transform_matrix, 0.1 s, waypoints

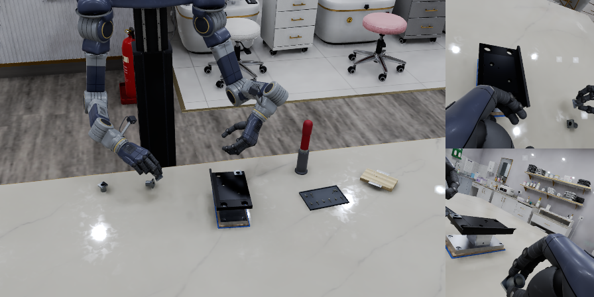R 526 -54 98, 23 53 -82, 77 42 49, 11, tips 15 32 124, 24 57 126, 6 59 125, -10 43 56, -22 42 51. L 487 196 169, -30 -79 -54, -91 6 41, 39, tips 15 -20 124, 24 -74 126, 6 -74 125, -10 -40 66, -22 -39 60. Base. Camera 1909 -132 1149, -80 18 -57, 20 98 2
right matrix: -0.600 0.766 0.230 0.526 0.738 0.419 0.529 -0.054 0.309 0.487 -0.817 0.098; gripper: 0.011; thumb: 0.015 0.032 0.124; index: 0.024 0.057 0.126; middle: 0.006 0.059 0.125; ring: -0.010 0.043 0.056; little: -0.022 0.042 0.051
left matrix: 0.287 -0.911 -0.297 0.487 -0.611 0.064 -0.789 0.196 0.737 0.408 -0.538 0.169; gripper: 0.039; thumb: 0.015 -0.020 0.124; index: 0.024 -0.074 0.126; middle: 0.006 -0.074 0.125; ring: -0.010 -0.040 0.066; little: -0.022 -0.039 0.060
base: 0.000 0.000 0.000

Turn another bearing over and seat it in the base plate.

right matrix: -0.728 0.645 0.234 0.498 0.592 0.418 0.689 -0.050 0.347 0.640 -0.686 0.110; gripper: 0.000; thumb: 0.017 0.049 0.119; index: 0.022 0.048 0.122; middle: 0.005 0.051 0.121; ring: -0.011 0.043 0.056; little: -0.021 0.041 0.051
left matrix: 0.401 -0.872 -0.281 0.473 -0.431 0.091 -0.898 0.171 0.809 0.481 -0.339 0.154; index: 0.023 -0.073 0.126; middle: 0.006 -0.073 0.125; little: -0.021 -0.039 0.060
